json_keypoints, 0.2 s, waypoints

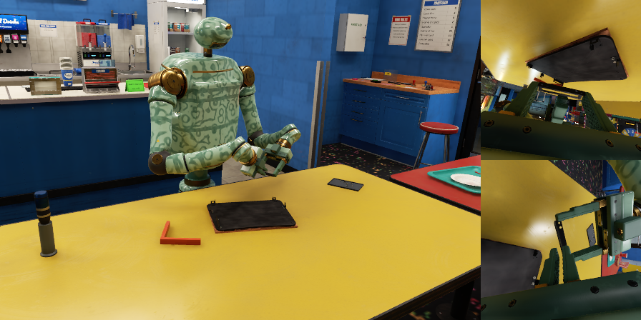R 398 -31 143, 0 79 -61, 0 61 79, 8. L 389 10 132, 0 -79 -61, 100 0 -1, 73. Base. Camera 1239 -1279 661, -58 76 -30, 79 62 3
{"right": {"points": [397.7, -126.2, 216.1, 397.5, -39.3, 132.2, 397.6, -22.4, 154.3]}, "left": {"points": [389.0, 104.7, 205.0, 435.1, 10.1, 131.0, 342.0, 9.6, 132.1]}, "base": [0.0, 0.0, 0.000]}

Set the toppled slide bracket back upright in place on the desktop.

{"right": {"points": [395.3, -115.1, 206.4, 395.1, -28.6, 122.0, 395.2, -11.0, 145.0]}, "left": {"points": [388.1, 104.8, 204.2, 429.3, 10.1, 130.3, 346.1, 9.7, 131.3]}, "base": [0.1, 0.3, 0.001]}
